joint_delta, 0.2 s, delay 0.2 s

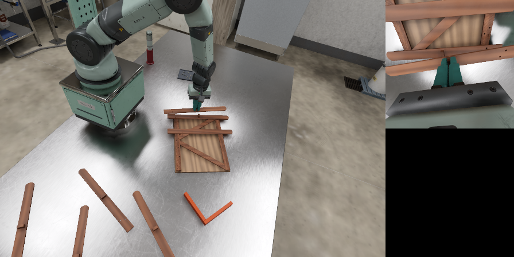R joints -9 49 23 121 -53 21 -47, 351 162 80, 0 1 -100, -84 -55 0, 7. Camera 527 -560 773, -16 64 -75, 92 37 12

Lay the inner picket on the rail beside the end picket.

R546539481452507500481493
